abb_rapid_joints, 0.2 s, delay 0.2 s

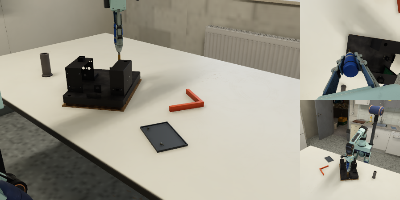R joints -15 50 -22 63 18 70 28, 659 41 186, 1 -1 -100, -55 -83 0, 36. Torso joints 327. Base. Camera -203 -953 514, 66 62 -42, 69 -73 0
MoveAbsJ [-15.3,49.5,-22.3,62.9,17.6,70.5,28.1], vmax, fine, tool0;
g_MoveTo 35.7;
Set_torso [326.6];
Set_base [0.0,0.0,0.0];

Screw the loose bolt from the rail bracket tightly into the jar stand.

MoveAbsJ [-10.4,49.0,-12.8,61.6,10.2,70.4,-10.7], vmax, fine, tool0;
g_MoveTo 1.1;
Set_base [0.0,-0.2,0.0];
